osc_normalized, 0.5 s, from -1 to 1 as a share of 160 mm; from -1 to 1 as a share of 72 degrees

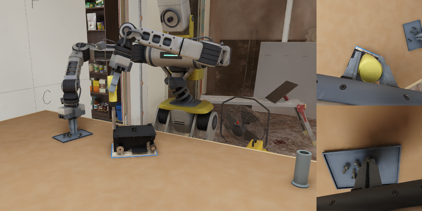R 451 -318 15, 0 1 -100, -100 9 0, 4. L 517 -35 250, 26 -23 -94, -65 -76 0, 34. Base. Camera 1280 602 418, -84 -48 -23, -50 87 0

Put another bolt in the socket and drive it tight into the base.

[-0.028, 0.093, 0.272, 0.072, -0.002, 0.179, 1.00, -0.003, -0.001, -0.090, 0.000, 0.000, 0.000, 0.56, 0.000, 0.000, 0.000]
